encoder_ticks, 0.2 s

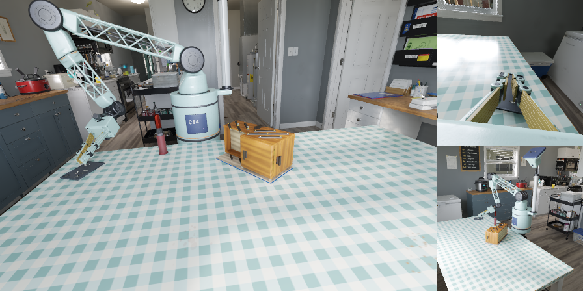R joints 76 67 138 124 78 -20, 441 -513 54, 89 -21 -42, -25 -97 -5, 11. Torso joints 155. Base. Camera 1326 29 430, -92 7 -39, 10 99 -6
2913,2805,3623,3458,2938,1825,11,155,0,0,2048

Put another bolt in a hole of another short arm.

2901,2823,3622,3501,2957,1794,11,155,0,0,2048
